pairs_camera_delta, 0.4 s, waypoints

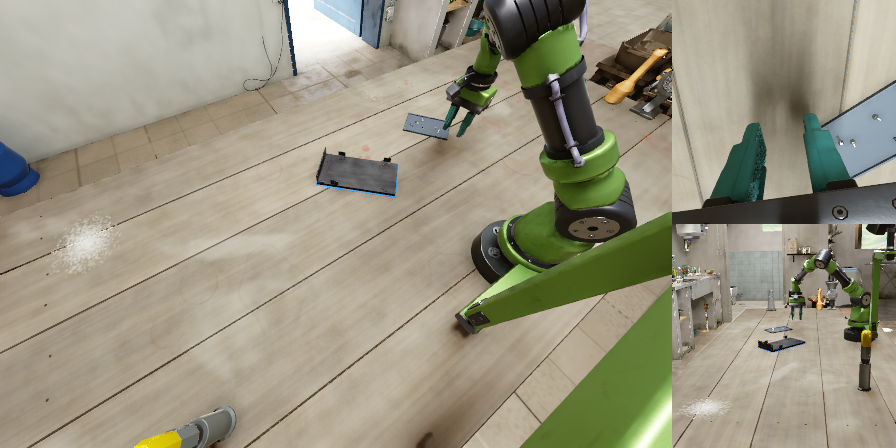R 341 -276 690, -1 53 85, -70 -61 37, 34. Camera 531, 0 -52 -85

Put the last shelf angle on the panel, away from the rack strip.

position x=+137 y=+1 z=-3 rotation rx=+0.3 ry=+13.8 rz=+21.9
